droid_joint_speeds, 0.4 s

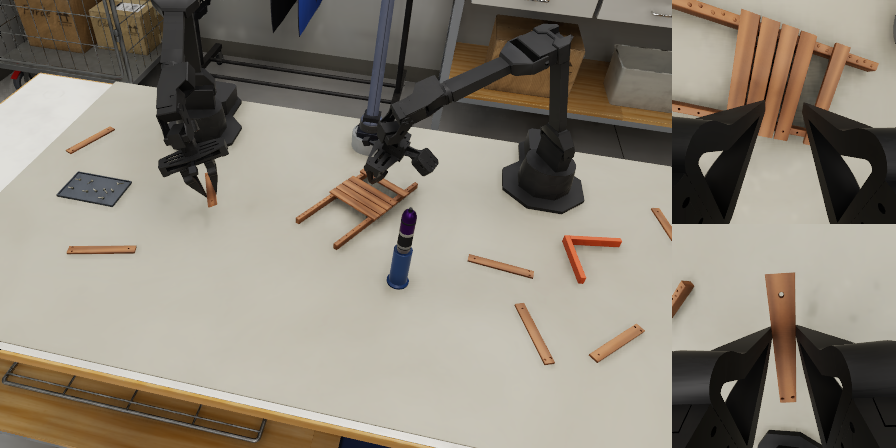R joints 17 4 115 19 57 -19, 390 -308 85, 1 30 -96, 45 -85 -26, 20. L joints 61 19 93 15 64 -53, 238 52 83, -16 -19 -97, -94 32 9, 34. Camera 1261 138 887, -72 -12 -69, -21 98 4

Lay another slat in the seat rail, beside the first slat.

[0.00, -0.17, 0.14, 0.80, -0.01, -0.47, 0.77, -0.24, -0.08, 0.13, 0.61, -0.13, -0.13, 0.48]
